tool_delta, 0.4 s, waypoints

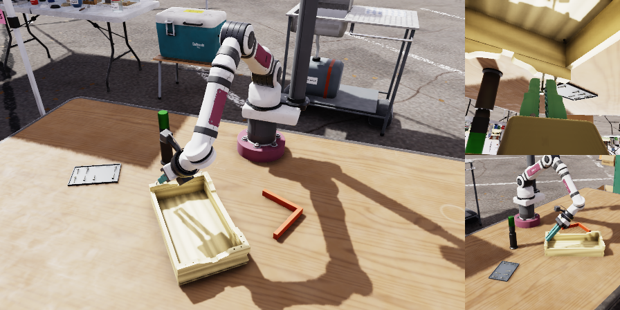R -178 604 769, -47 71 52, -73 2 -69, 6. Camera 688, 1 56 83, 100 -2 0

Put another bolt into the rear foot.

R501500502500500500498
